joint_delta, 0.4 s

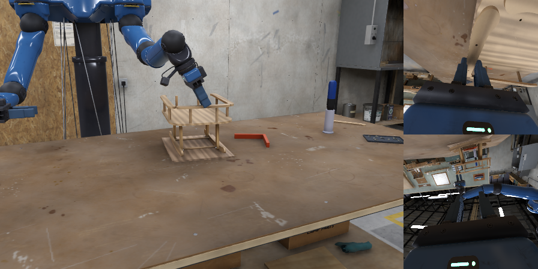R joints 17 35 58 91 -107 -87, 616 -153 176, 0 100 0, -100 0 0, 38. L joints 8 66 39 -28 -98 75, 739 415 204, 1 47 -88, -100 1 0, 20. Torso joints 568. Base. Camera 1854 124 406, -94 23 -26, 24 97 0

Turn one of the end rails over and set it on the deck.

L499504489500505504480 B500500500
